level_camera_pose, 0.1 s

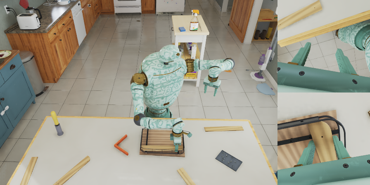R 213 1258 1014, -1 99 -10, -4 -10 -99, 44. L 496 1033 1333, 1 100 0, -82 1 57, 62. Base. Camera 1305, -2 60 80, 100 4 0
R553814503499599490496490401044 L624758583501600500418501557062 B500500500

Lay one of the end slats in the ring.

R553815503499599490496490401040
